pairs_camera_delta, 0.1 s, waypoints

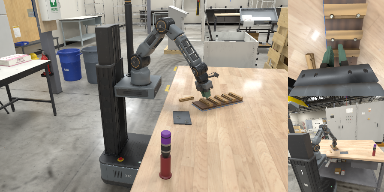R 394 -7 1441, 34 80 48, 53 26 -81, 16. Base. Camera 616, -3 -92 -38

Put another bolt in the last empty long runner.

position x=-16 y=+9 z=-21 rotation rx=-4.1 ry=-11.6 rz=-8.3 grip=-4 | base forward=+0 left=+0 turn_left=+0.0
